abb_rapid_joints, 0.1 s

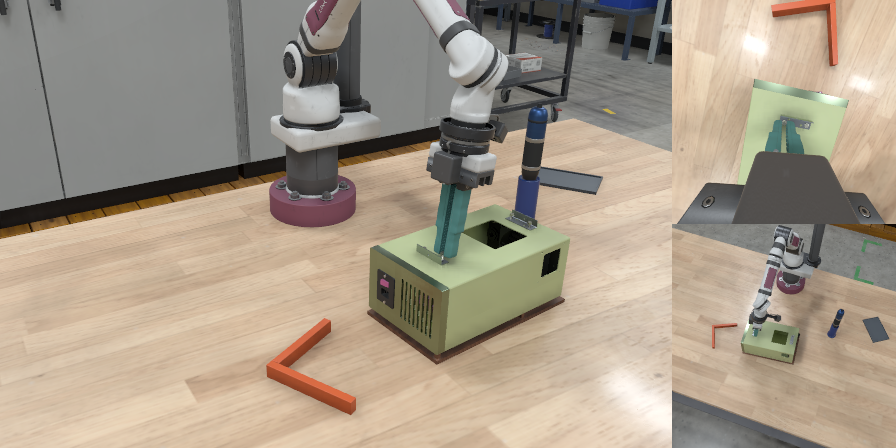R joints 0 37 87 -27 64 65, 460 -34 137, 2 -14 -99, -97 -23 1, 6. Camera 1120 -579 583, -78 44 -44, 49 87 0
MoveAbsJ [0.1,37.2,87.2,-27.1,63.7,65.0], vmax, fine, tool0;
g_MoveTo 6.2;

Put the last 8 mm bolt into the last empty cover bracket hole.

MoveAbsJ [0.1,37.3,87.2,-27.1,63.5,65.0], vmax, fine, tool0;
g_MoveTo 0.1;
